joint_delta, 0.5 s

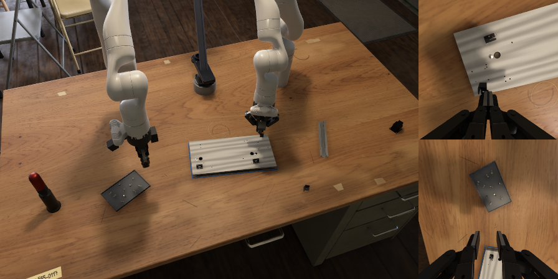R joints 3 18 6 112 -2 50 -86, 431 -341 172, 0 0 -100, -100 0 0, 30. L joints 61 31 33 117 -26 39 16, 367 102 92, 0 0 -100, -44 -90 0, 0. Camera 1155 -357 1109, -60 20 -77, 31 95 0

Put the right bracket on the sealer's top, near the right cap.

R500500500500500500500500 L559557499486431473356500
